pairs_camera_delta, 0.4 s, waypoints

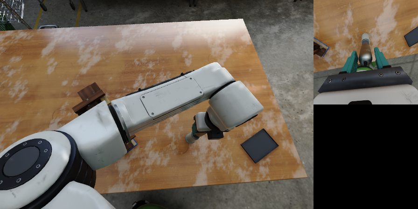R 160 87 503, 1 37 93, 100 -3 0, 50. Base. Head 20 68. Camera 703, 0 -37 -93

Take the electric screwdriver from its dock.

position x=-1 y=+13 z=+32 rotation rx=+0.1 ry=+0.1 rz=-0.2 | base forward=+0 left=+0 turn_left=+0.0
